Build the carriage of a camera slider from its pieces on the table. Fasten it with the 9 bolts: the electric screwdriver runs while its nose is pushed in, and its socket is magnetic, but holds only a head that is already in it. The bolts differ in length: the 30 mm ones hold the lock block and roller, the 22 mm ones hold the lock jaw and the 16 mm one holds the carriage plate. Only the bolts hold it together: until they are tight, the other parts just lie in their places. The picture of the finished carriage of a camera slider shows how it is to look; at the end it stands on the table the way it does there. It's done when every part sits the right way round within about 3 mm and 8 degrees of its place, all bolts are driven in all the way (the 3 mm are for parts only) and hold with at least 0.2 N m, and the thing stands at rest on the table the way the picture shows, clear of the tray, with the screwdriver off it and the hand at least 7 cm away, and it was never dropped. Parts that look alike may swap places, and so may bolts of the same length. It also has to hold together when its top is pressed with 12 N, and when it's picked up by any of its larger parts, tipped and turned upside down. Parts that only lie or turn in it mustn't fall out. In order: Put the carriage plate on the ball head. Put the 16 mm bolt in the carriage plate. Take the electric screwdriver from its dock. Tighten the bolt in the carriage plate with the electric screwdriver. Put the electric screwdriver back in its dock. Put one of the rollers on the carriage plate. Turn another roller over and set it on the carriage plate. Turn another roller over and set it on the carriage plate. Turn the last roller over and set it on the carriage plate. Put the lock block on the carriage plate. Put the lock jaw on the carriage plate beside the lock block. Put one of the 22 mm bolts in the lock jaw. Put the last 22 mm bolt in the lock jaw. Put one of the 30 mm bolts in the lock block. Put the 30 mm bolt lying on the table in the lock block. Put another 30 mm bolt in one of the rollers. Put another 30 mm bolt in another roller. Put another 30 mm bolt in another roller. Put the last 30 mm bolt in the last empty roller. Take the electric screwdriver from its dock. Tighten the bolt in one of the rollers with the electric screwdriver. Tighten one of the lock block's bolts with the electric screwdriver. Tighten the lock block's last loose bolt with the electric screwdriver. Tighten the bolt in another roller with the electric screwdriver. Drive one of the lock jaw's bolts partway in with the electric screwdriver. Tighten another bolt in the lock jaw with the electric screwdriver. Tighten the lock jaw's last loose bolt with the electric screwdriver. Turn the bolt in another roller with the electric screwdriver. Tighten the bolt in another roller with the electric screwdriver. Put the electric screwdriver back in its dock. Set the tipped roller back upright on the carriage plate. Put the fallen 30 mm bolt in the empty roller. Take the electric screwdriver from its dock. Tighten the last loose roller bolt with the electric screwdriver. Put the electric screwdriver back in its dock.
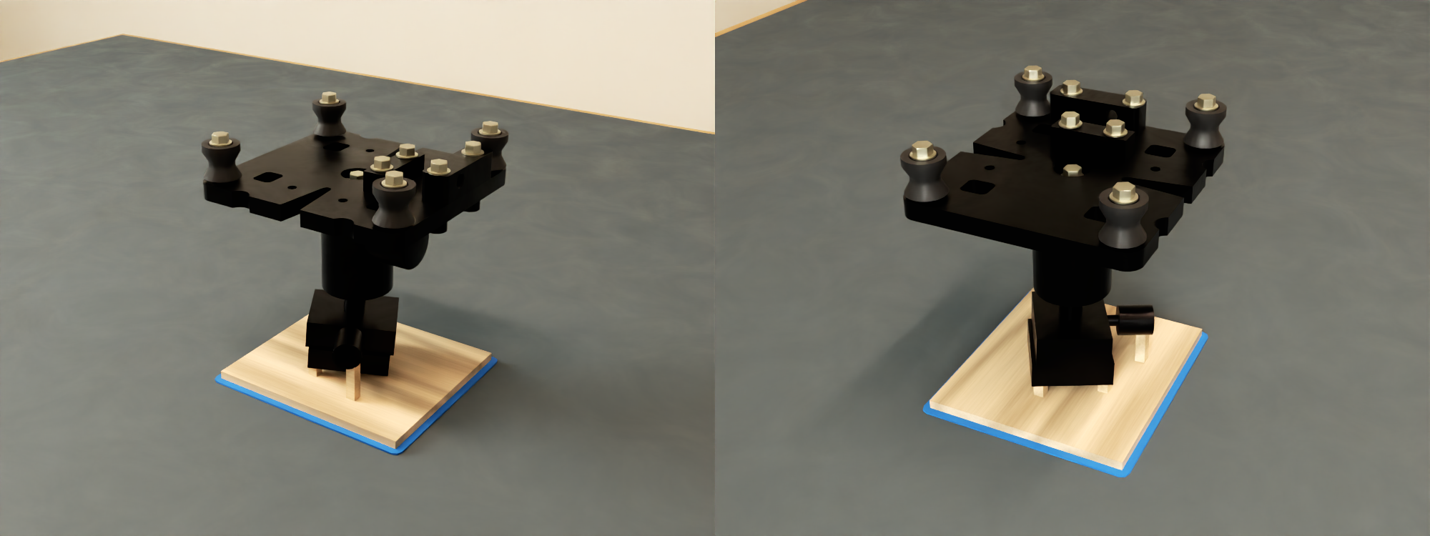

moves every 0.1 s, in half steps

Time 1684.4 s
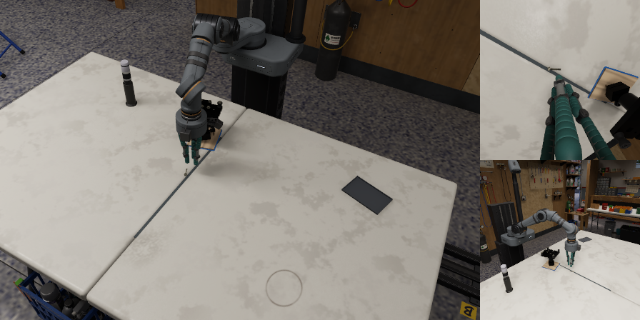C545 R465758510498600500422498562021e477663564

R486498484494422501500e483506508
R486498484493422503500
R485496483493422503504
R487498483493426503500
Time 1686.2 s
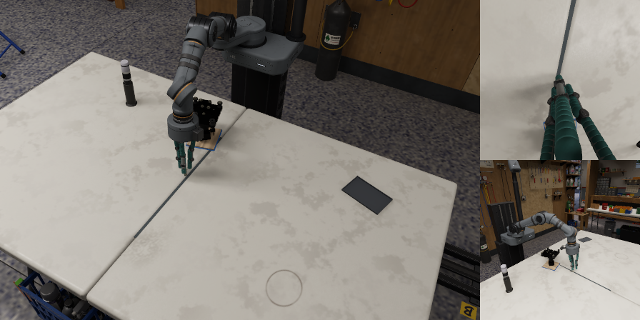C545 R459760503498599489411494455022e471666565

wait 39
R500504500
R498510499
R498512499
R499512497501498498500
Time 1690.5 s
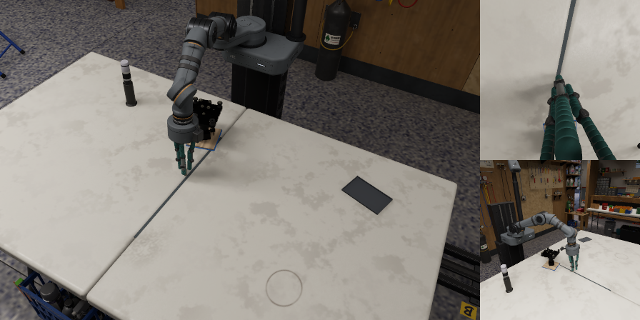C545 R459762503498599489411494455022e471667565

R501512498
R501512498
R501512498
R501512498
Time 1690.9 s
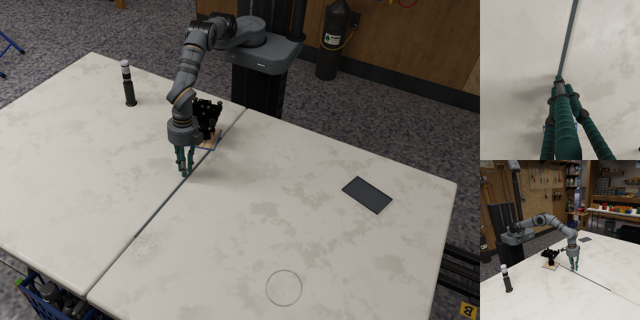C545 R459764503499599490411495455022e471669564

R501512498
R499510497500498500500
R499510497
R500512500
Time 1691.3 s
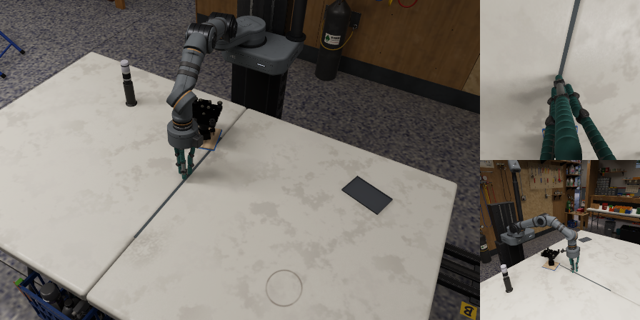C545 R459766502499599490411495454022e471671563

R502510501
R500506500
R501504498
R501504498
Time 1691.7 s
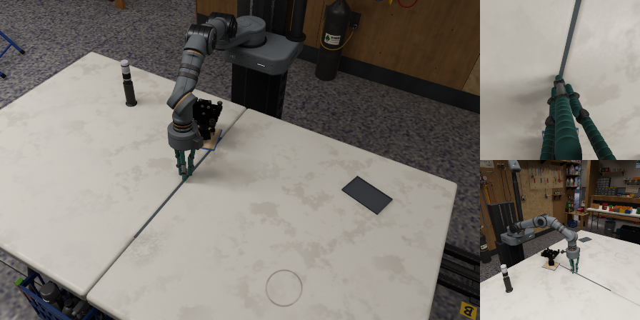C545 R459768502499599490411495454022e471672563

hold
hold
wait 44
R497500501
hold
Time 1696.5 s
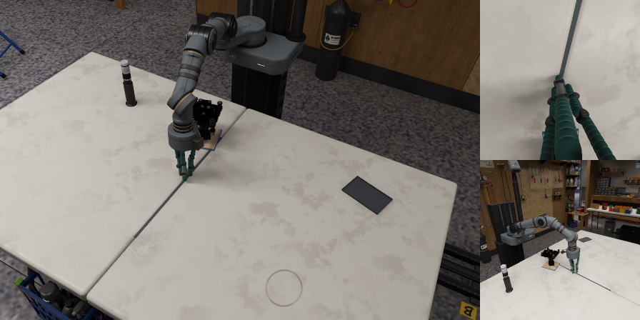C545 R459768502499599490411495454022e471672563

hold
R500500500500500500479
hold
hold
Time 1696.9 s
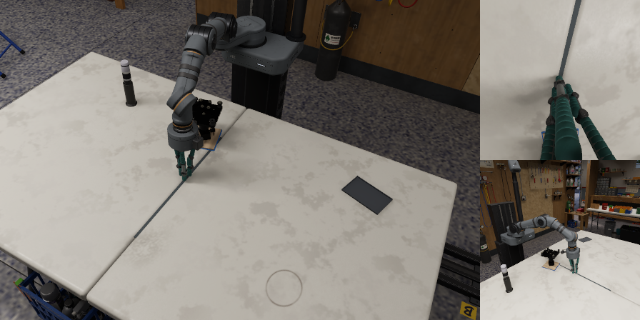C545 R459768502499599490411495454015e471672563

hold
hold
hold
hold
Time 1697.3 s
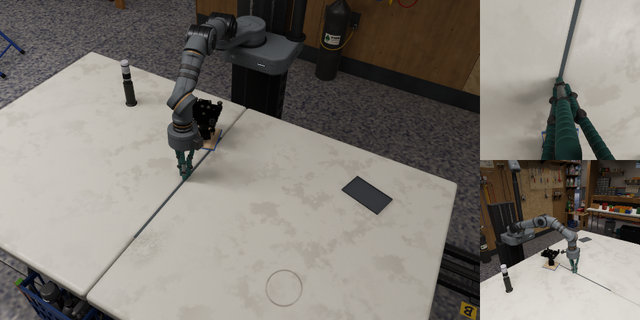C545 R459768502499599490411495454012e471672563

hold
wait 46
R500500500500500500514
R500500500500500500505
hold
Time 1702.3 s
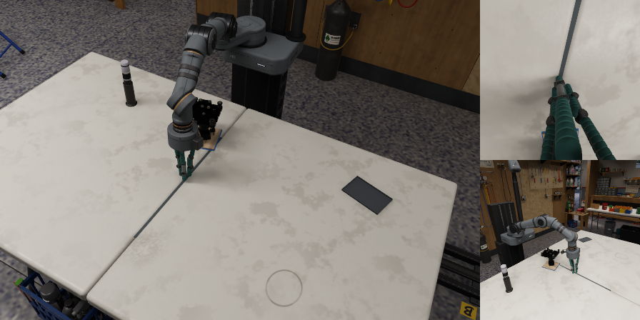C545 R459768502499599490411495454022e471672563

hold
R500500500500500500506
hold
hold
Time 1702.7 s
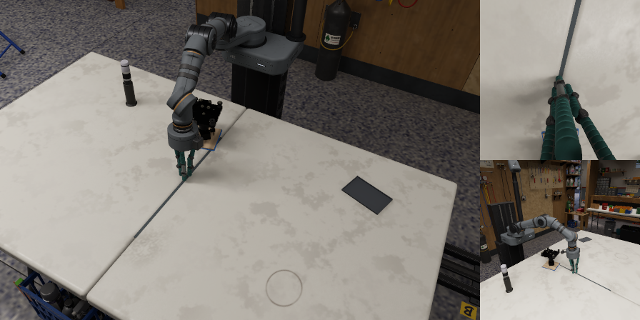C545 R459768502499599490411495454023e471672563

hold
hold
R502494501
R502488501
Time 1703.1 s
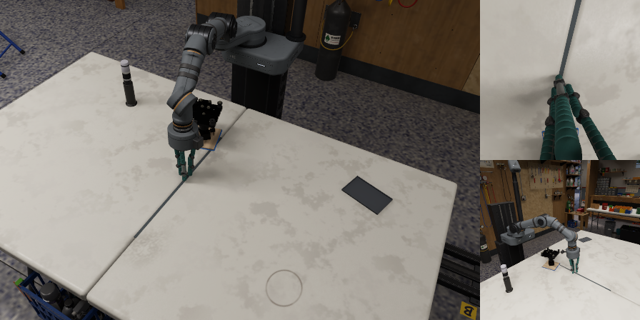C545 R459768502499599490411494454022e471672563

R502484501
R501486503
R501492503
hold
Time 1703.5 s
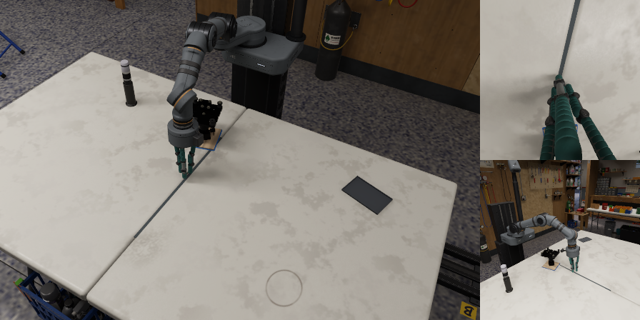C545 R459765503499599490411494454022e471670564

R500500500
hold
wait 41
R500500500500506500500
R502500501498514499503
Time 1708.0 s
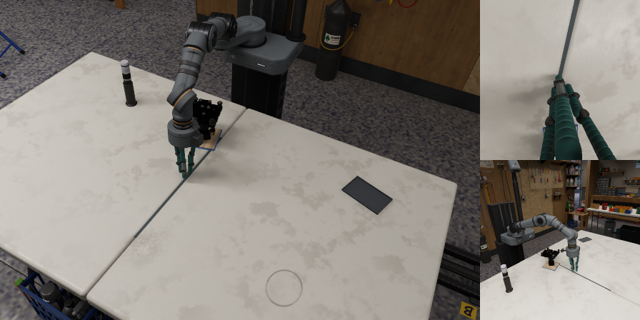C545 R459765502499599490411495455022e471670564

R502500501498520499503
R501500503500524500497
R501500503500528500500
R501502503500530500494
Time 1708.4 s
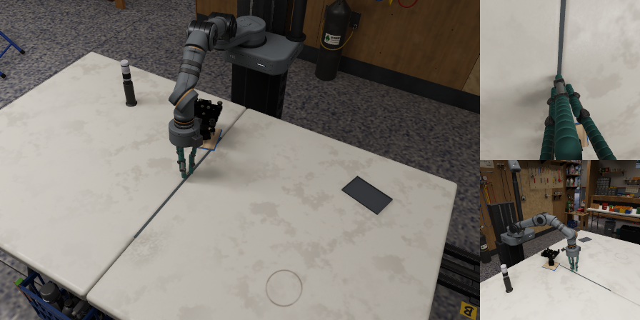C545 R460765503498599489404495472020e472669564

R500500504500530500500
R501500503500530500500
R501500503500526500500
R501500503500522500500
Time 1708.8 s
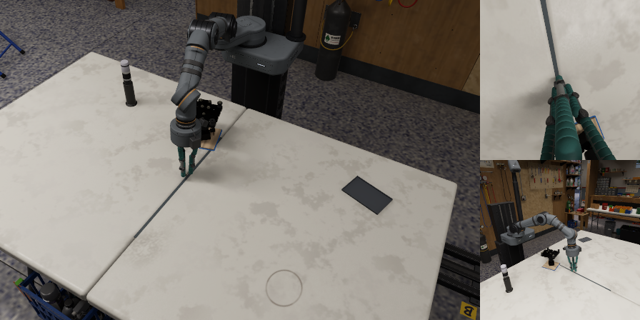C545 R460765504496599490400495493019e473668564

R499500502500516500503
R502500501499512502500
hold
R500500500500502500496
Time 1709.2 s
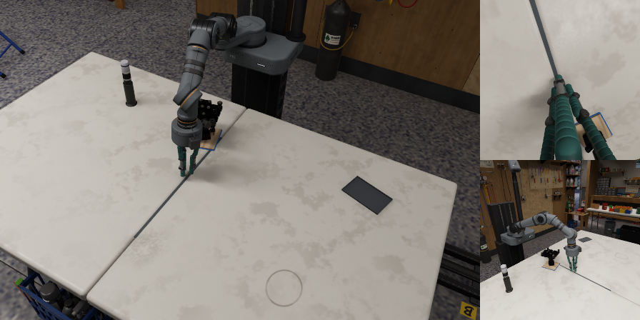C545 R460765504494599490400494503022e474667564

hold
R500500500
hold
hold
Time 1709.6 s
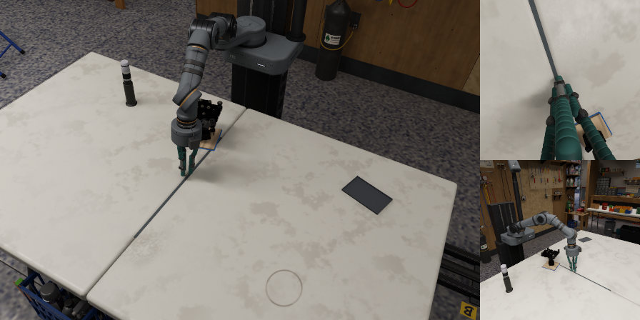C545 R460765504494599490400495503018e473667564

hold
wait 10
R500502500
R498506499500498500500
R498510499
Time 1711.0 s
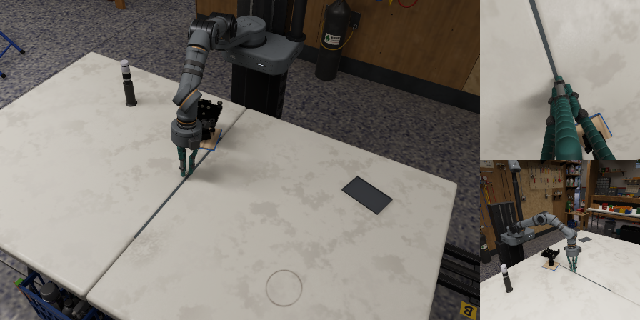C545 R460766504494599490400495502018e473668564

R498510499
R500510500
R500510500
R500510500
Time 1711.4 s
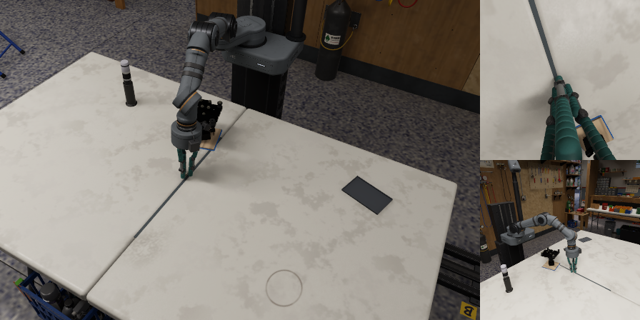C545 R459768504494599490400495502018e473669563

hold
hold
R500502500500500500482
hold
hold
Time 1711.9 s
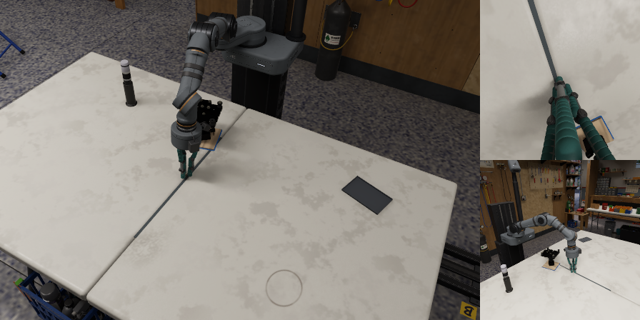C545 R459769504494599490400495502010e473669563

R501500498
hold
hold
hold
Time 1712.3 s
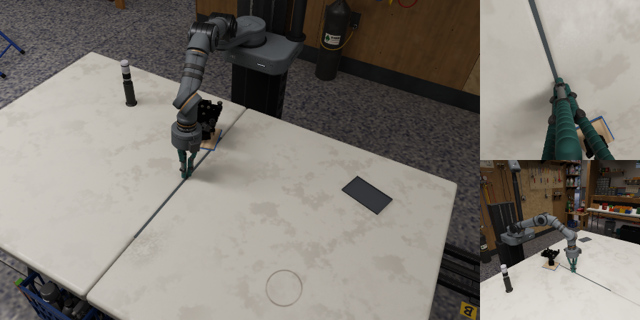C545 R460769504494599490400495502009e473670563

hold
hold
hold
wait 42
R500492500
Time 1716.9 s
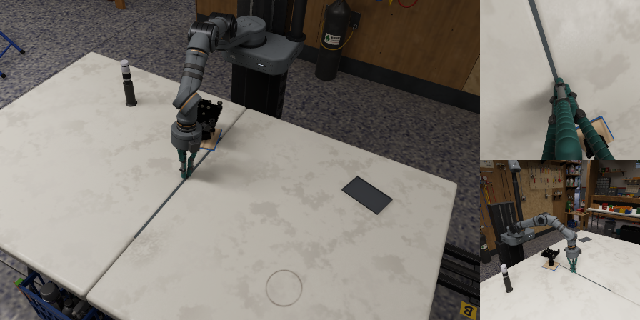C545 R459769504494599490400495502009e473670563

R502478501501502503500
R506462506500506507500e514480511
R510452514502516515500
R513444525505526527500
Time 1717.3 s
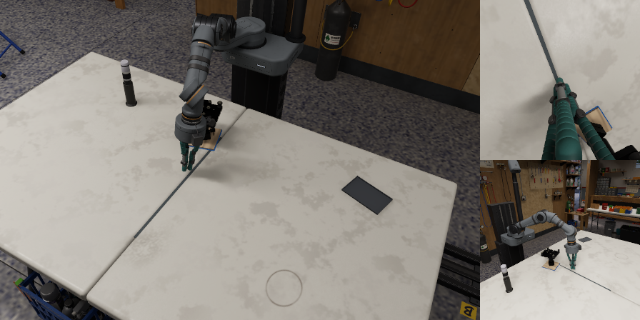C545 R461760506486599491401487510009e476665566

R519434531505534536500
R523430535504538543500
R524430537502540546500
R525434539500540549500
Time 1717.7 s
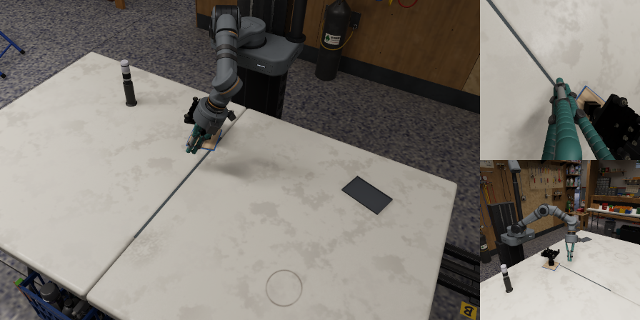C545 R465745513456590500416459536009e491656567

R525438539496540552500
R524442537493538552500
R524448537491536551500
R526454538489534552500
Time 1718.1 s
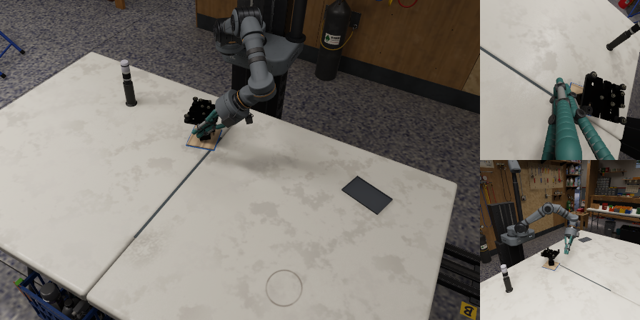C545 R471733521429569510447438558009e508656565

R527458540486530555500
R527464540484528556500
R528470539482526555500
R528478539482522555500
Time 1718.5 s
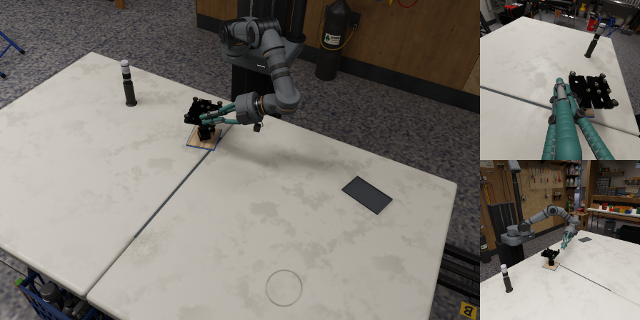C545 R476726529410540519486434573009e522662561

R529482537482518555500
R527488536481516552500
R523494531483512546500
R517500525487510536500
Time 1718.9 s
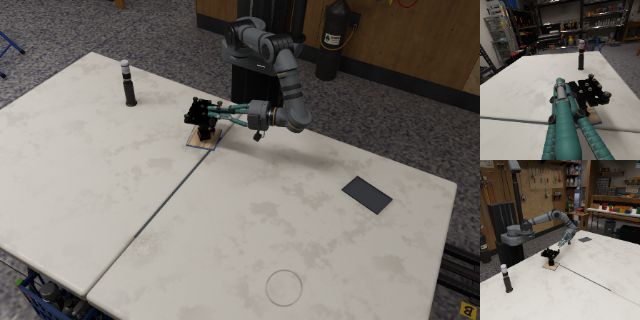C545 R482723536404510525516444582009e534674556

R514504518490506527500
R510512511494504517500
R504520505496502510500
R501520503
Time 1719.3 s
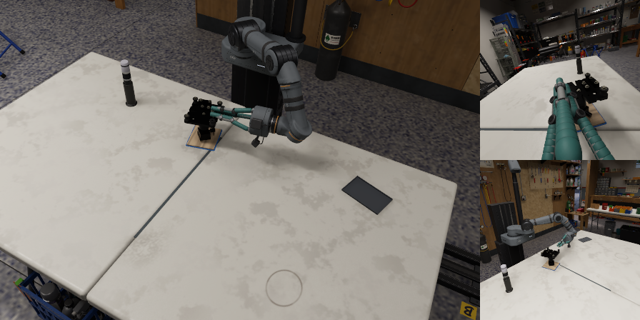C545 R483726538404499527524450583009e538682554

R500512500
R500504500
hold
hold
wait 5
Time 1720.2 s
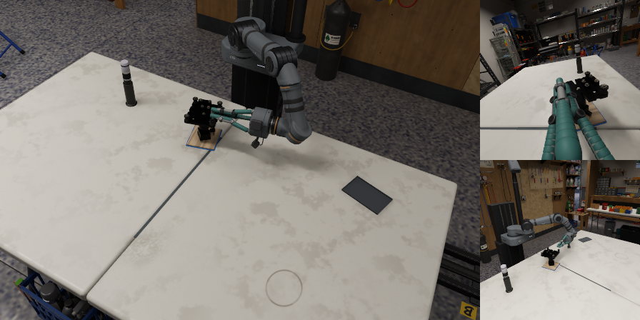C545 R483727538404500527524450583009e538684553

hold
hold
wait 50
R500504500499500502500
R499506502
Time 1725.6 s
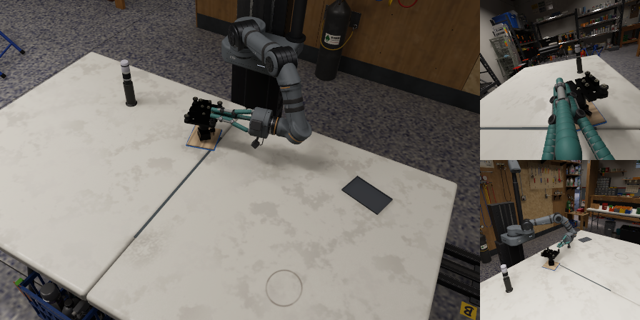C545 R483728538404500527524451584009e538684553

R497506501
R498504499
R500502500
hold
